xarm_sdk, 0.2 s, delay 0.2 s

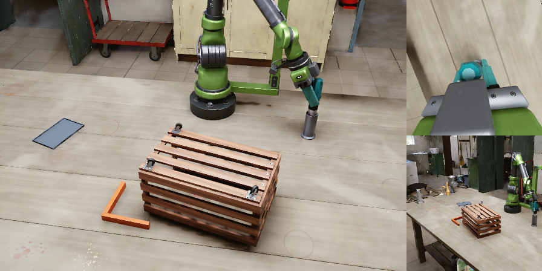R 120 341 145, 8 49 -86, 98 -18 -1, 34. Camera 1207 175 805, -78 -14 -61, -16 99 -1
arm.set_servo_cartesian([119.7, 341.5, 144.6, -179.6, -30.1, 79.6])
arm.set_gripper_position(306)

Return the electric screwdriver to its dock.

arm.set_servo_cartesian([119.4, 342.2, 137.1, -179.5, -29.7, 79.5])
arm.set_gripper_position(468)
